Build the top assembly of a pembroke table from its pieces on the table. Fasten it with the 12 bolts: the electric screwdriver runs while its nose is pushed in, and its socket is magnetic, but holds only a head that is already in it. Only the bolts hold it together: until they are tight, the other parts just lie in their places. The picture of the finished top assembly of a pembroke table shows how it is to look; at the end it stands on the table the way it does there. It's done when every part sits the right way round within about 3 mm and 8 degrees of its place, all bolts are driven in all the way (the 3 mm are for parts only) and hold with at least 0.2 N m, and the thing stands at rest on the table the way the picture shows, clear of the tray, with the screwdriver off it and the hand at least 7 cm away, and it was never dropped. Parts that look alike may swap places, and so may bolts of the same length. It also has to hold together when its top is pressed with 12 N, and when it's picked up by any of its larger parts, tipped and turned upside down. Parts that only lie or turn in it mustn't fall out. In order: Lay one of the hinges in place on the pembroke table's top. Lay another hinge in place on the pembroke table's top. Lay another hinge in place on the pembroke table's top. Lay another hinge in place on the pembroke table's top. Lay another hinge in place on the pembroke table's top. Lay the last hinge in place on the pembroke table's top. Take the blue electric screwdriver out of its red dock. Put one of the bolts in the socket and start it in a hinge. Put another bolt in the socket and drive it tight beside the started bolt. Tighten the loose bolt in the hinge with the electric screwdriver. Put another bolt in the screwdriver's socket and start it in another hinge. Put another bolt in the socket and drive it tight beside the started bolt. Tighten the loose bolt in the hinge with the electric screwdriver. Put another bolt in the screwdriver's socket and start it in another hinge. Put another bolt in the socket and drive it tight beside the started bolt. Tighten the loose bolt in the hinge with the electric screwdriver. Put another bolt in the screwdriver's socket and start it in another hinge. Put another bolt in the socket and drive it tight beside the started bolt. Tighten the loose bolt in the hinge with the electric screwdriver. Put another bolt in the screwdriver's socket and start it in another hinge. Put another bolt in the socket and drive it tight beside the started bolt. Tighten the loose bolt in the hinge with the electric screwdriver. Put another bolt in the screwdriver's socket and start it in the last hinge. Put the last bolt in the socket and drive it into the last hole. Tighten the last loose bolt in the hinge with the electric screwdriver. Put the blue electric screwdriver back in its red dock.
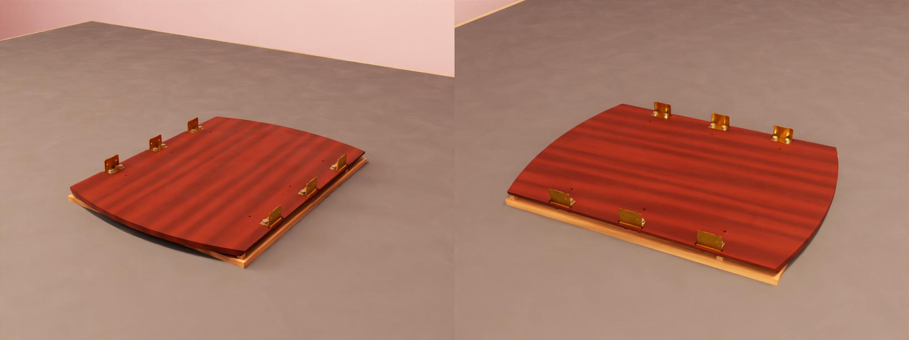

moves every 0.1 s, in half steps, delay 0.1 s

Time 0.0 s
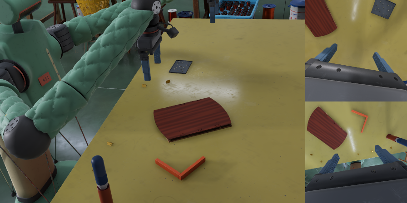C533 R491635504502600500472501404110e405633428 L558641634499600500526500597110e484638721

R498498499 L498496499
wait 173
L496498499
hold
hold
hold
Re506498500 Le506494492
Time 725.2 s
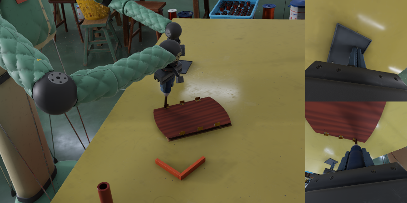C533 R500688564492593536424517438035e423616450 L512726680499600499401500510002e418638760

hold
R498494499
hold
hold
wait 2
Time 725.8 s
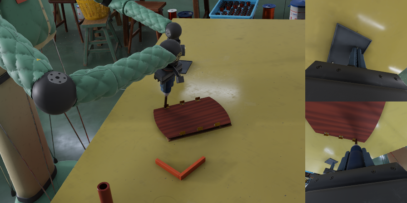C533 R500687564492593536424517438035e422616450 L512726680499600499401500510002e418638760

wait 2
R498492499 L498492499
R499486496 L498486499
R501476498499498498500 L499476490494500502500
R506466507499496496500 L501466475485498504500
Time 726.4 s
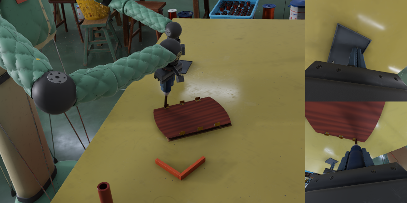C533 R500686564492593536424517438035e422615450 L512724680499600498401499510002e418637761

R511458524496492495500 L502458456474496509500
R518450541492488494500 L506454438461496517500
R523448560489484491500 L510456423450494522500
R524452572489480489500 L510460410440494525500
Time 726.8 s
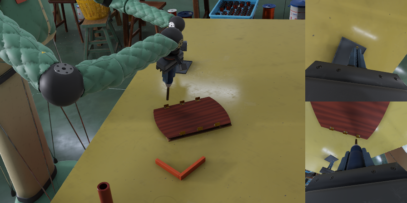C533 R504678570493595531429517432035e428611453 L513716669491597476401492508002e419639759

R524456580487478489500 L511464404437494526500
R524456578487478489500 L509468406439494527500
R525454584487478489500 L509472404440494529500
R525458584487478489500 L511478406440494529500
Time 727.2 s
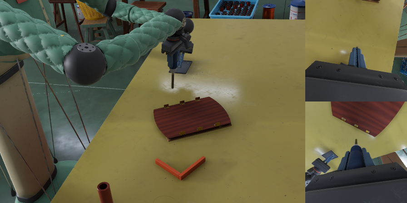C533 R510669587497598521442515420035e441604468 L516708649475573436403476511002e420651749

R523466583485476492500 L510484410443494526500
R526470586485476492500 L509488412445496526500
R526472586485476492500 L506490424453496524500
R524478580486478494500 L501492437466498518500
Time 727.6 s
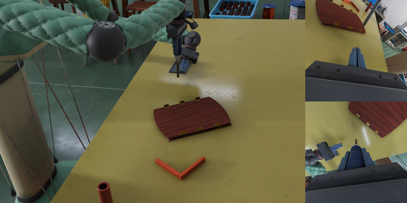C533 R516663606500600510458509410035e454597488 L519705630466535412409464520002e421667731

R519484569488480495500 L498490455480498510500
R514490558490484494500 L495490468491498505500
R510498535495490495500 L496492485496500501500
R503502518498494499500 L495494491
